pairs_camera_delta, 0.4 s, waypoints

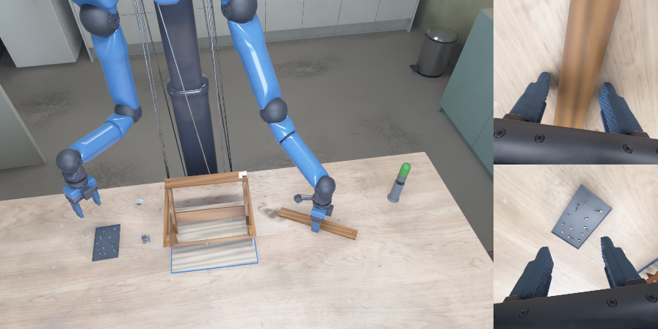R -558 151 1354, -1 73 68, 58 -55 60, 62. L 278 226 1508, 3 67 74, 38 -69 61, 64. Base. Camera 2051, -3 -67 -74

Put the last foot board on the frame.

R: position x=+0 y=-1 z=+0 rotation rx=-0.1 ry=+0.0 rz=+0.0 | L: position x=+0 y=+0 z=+0 grip=-40 | base forward=+0 left=+0 turn_left=+0.0
